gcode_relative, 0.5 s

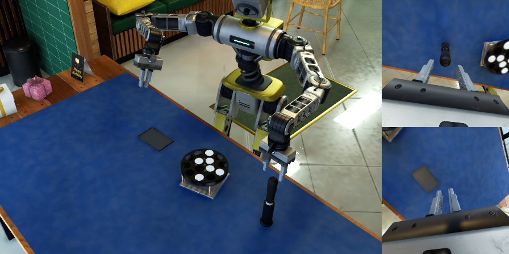R 427 -289 286, 42 -1 -91, 78 -50 37, 16. L 575 393 269, 0 1 -100, -23 -97 -1, 56. Base. Camera 1542 733 1280, -63 -44 -64, -57 82 -1

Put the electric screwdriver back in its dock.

M2
